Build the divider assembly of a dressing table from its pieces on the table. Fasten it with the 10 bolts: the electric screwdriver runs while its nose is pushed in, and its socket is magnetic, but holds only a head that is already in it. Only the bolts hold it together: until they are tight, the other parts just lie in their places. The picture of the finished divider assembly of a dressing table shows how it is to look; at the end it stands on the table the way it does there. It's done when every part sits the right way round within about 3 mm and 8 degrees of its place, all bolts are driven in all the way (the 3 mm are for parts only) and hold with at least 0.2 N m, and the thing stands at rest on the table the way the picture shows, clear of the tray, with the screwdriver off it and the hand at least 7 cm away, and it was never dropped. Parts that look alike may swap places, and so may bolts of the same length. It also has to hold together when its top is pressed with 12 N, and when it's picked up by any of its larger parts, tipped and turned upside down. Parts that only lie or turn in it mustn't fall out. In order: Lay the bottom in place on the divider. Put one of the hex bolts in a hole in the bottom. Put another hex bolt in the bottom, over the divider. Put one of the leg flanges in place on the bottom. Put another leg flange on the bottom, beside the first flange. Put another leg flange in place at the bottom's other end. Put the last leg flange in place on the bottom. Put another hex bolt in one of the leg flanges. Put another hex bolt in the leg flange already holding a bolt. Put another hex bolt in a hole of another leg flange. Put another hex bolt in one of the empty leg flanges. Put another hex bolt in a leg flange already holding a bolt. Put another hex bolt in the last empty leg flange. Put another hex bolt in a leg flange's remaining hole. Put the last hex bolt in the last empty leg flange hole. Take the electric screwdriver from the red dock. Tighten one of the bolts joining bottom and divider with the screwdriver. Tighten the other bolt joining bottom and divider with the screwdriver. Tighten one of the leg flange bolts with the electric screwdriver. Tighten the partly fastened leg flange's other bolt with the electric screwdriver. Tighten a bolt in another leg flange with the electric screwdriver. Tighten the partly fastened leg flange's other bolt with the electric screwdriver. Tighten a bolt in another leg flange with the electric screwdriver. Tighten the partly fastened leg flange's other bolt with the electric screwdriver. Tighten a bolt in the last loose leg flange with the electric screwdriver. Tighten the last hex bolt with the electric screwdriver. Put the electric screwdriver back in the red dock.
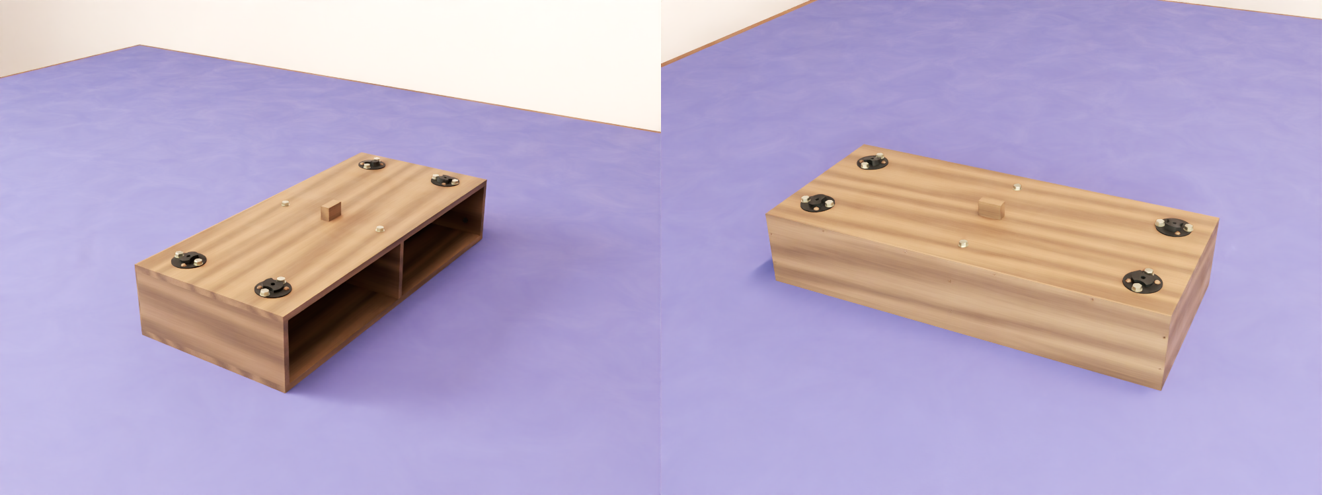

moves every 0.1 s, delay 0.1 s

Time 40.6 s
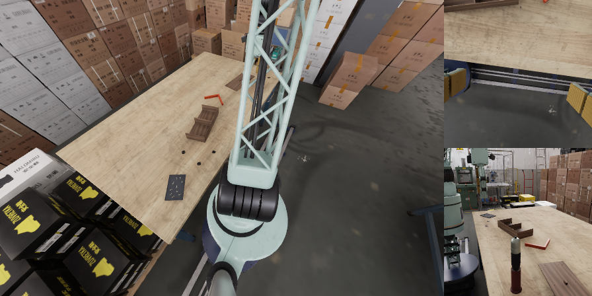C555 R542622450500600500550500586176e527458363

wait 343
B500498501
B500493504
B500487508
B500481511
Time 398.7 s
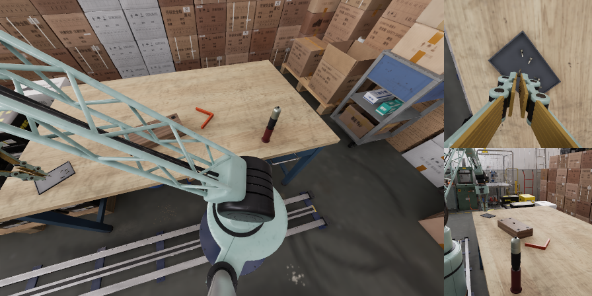C555 R300647314510599509498491600006e387497295

R548488525510488482500
R549490525510488481500
R550491527510489480500
R551493528510490478500
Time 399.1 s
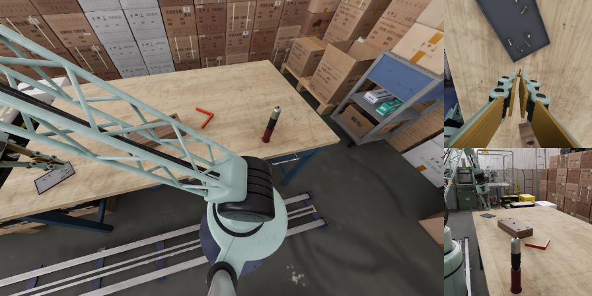C555 R320642325529593524477482596006e389493294

R550496527509490477500
R550497527509490476500
R549497527510490476500
R548498527510490474500
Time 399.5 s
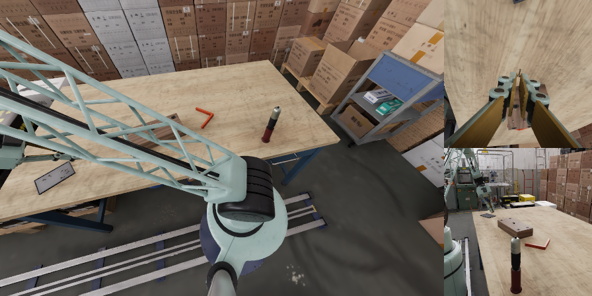C555 R341639336549578539458482589006e388495293

R548500526510491472500
R548501526510491471500
R548501524510490469500
R542501520510490469500
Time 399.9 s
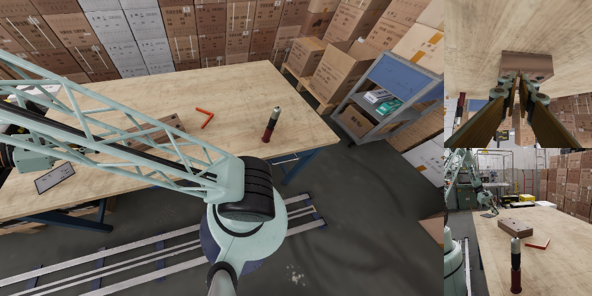C555 R361639347566551555440491580006e381504293

R533504517509490471500
R521506512507492477500
R511507506505495484500
R504507502504497491500
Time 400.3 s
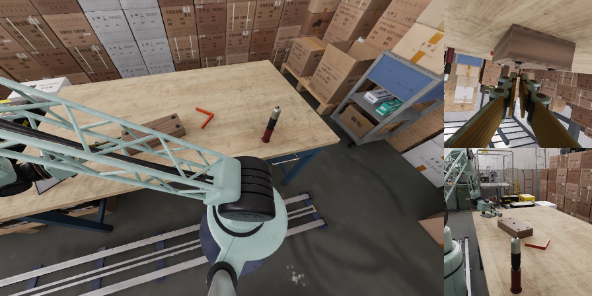C555 R373641353571521568430506571006e372519292

R502506501
R501504501
hold
hold
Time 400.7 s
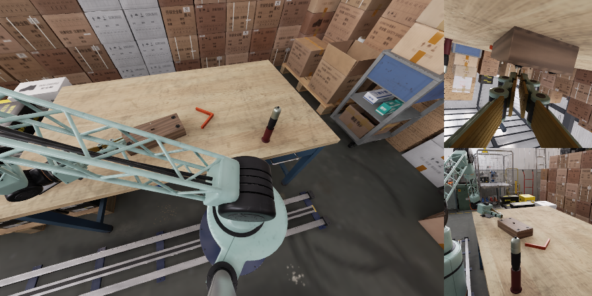C555 R374643354570515569429508570006e368525291

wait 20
R501500499
R502501499
R502502499
R501503499
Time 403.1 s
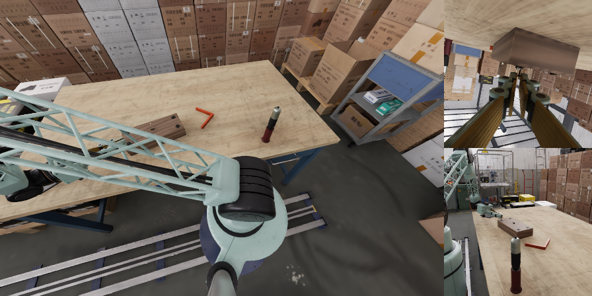C555 R374643353570516569429508570006e368525291

hold
R500501500
R500501501
R500502500
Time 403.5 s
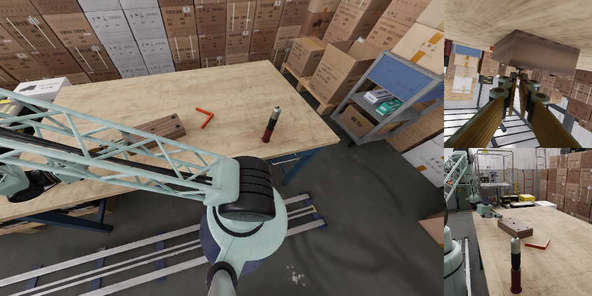C555 R374644353570516569429508570006e368526291

hold
R500502500
hold
R500502501
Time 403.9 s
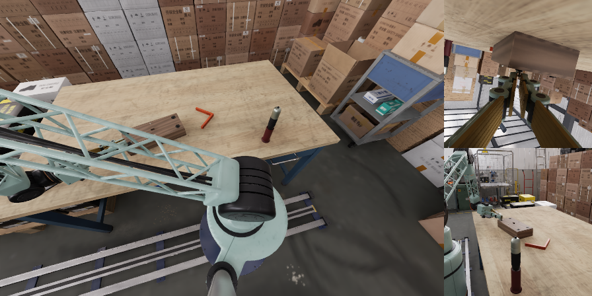C555 R374645353570516569429508570006e368526291

R500502500
R500502500
R500501500
hold
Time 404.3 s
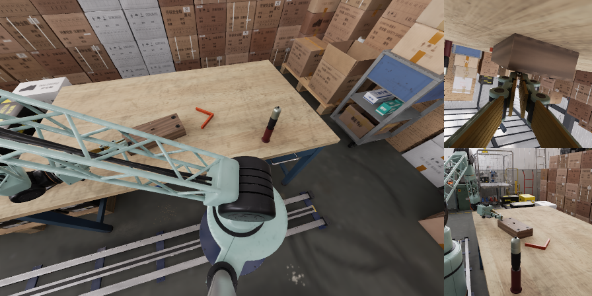C555 R374646353570516569429508570006e367527291

hold
hold
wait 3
R500500500500500500505
hold
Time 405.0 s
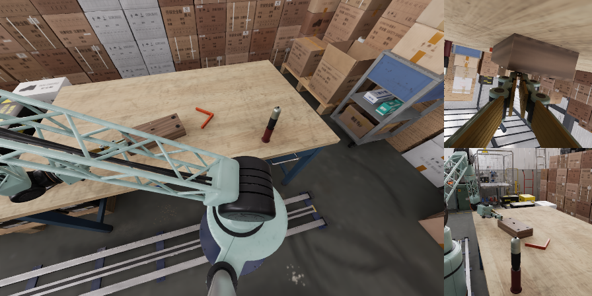C555 R374646354570516569429508570006e367527291

hold
hold
hold
hold
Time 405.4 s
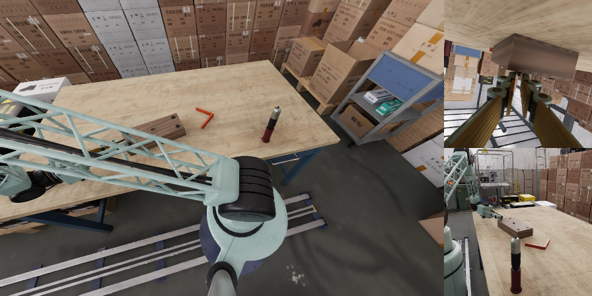C555 R374646354570516569429508570011e367527291

hold
hold
hold
hold
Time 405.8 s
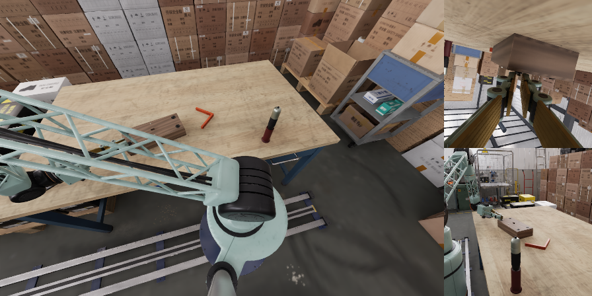C555 R374646354570516569429508570011e367527291

hold
hold
hold
hold
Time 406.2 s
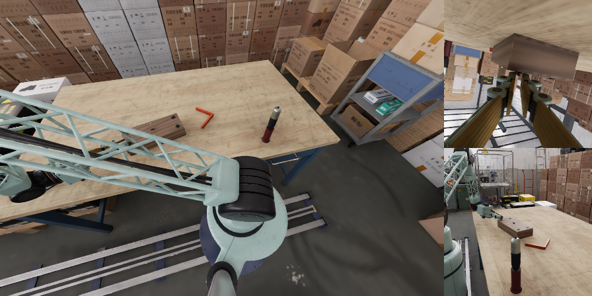C555 R374646354570516569429508570011e367527291

hold
hold
hold
hold
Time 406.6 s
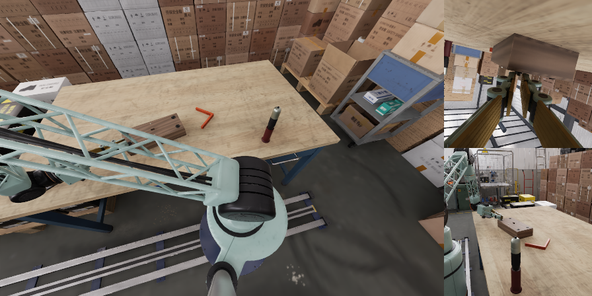C555 R374646354570516569429508570011e367527291

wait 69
R500495500
R500487499500500500511
R498484498502503508500
R494488497505507519500
R488492496507511527500
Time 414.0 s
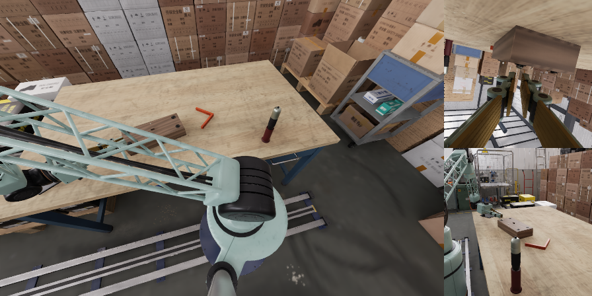C555 R374642353571518569430505571013e369523291

R483495493509513531500
R479497490509515532500
R476497488509516532500
R473498488508517532500
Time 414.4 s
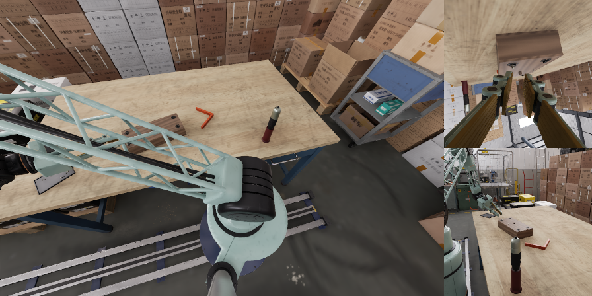C555 R368639350570539560449468580022e377510293

R471499487508519532500
R469500488508520531500
R468500488507521530500
R468501487506523529500
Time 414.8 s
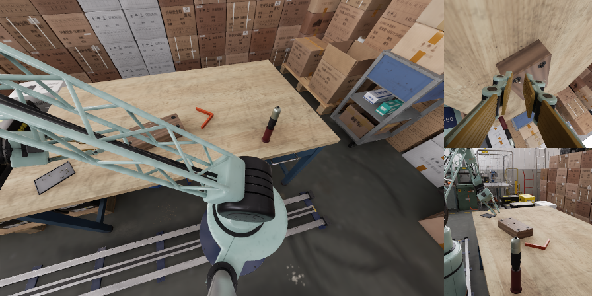C555 R356638345562562549492443582022e384501294

R467502485505524529500
R466502484505525528500
R466501483504527527500
R465502484503528525500
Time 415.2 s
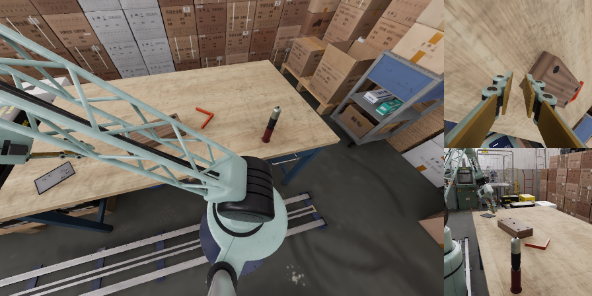C555 R342639339548579537543442569022e389494296

R463502485502529525500
R462503485501530524500
R464503485500530522500
R463504485499531521500
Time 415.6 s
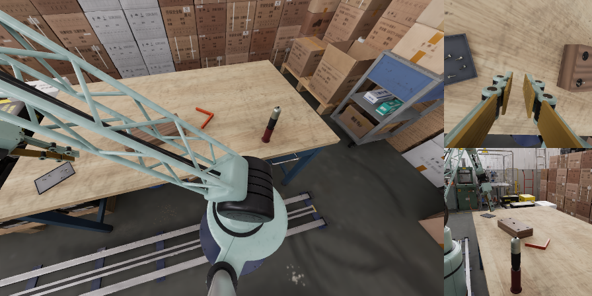C555 R327640332532591525584460538022e392491297

R462504485498532520500
R463504485497533519500
R465505485496533518500
R466506485495533517500
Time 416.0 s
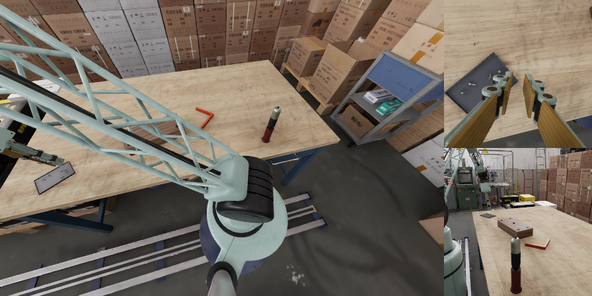C555 R311641325516598514599485493022e393490299

R466507485495533516500
R467508485494534515500
R468509485493534514500
R470511487492534512500
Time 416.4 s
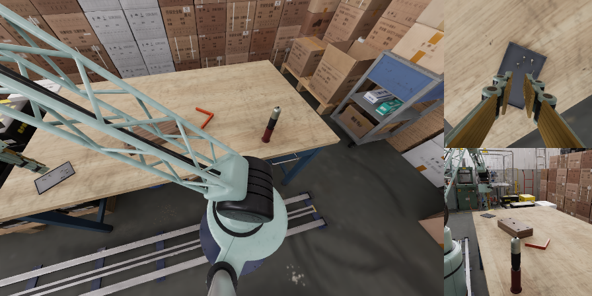C555 R297644319500600505584503447022e392491300

R474514488491534510500
R480516491492530509500
R487515494493525507500
R493512497494518505500
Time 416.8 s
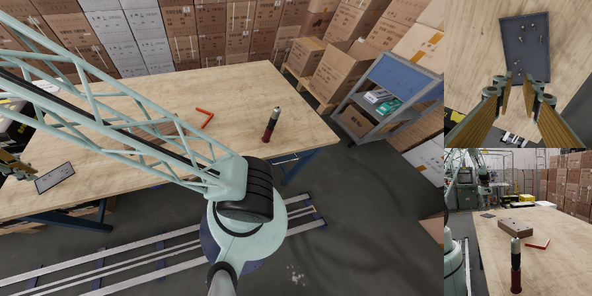C555 R286649314487599498549504413022e390494301

R497510499496512503500
R499507500498506502500
R500503500
hold
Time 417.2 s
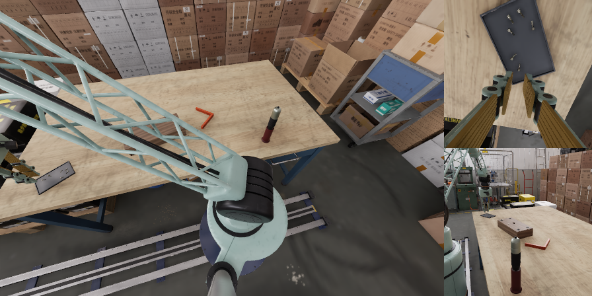C555 R283653313482598495530501405022e389495302

hold
hold
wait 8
R500500500500500500489
R500503500
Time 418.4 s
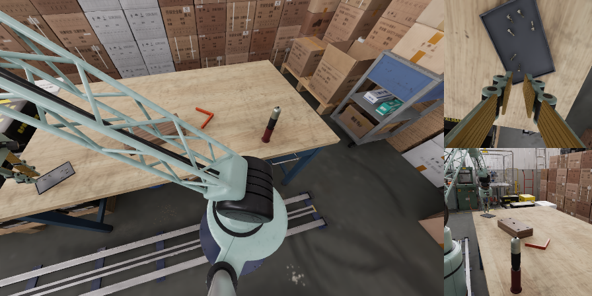C555 R283653314482598495530501405022e389495302

R500508500
R500511500
R500510500
R501507500
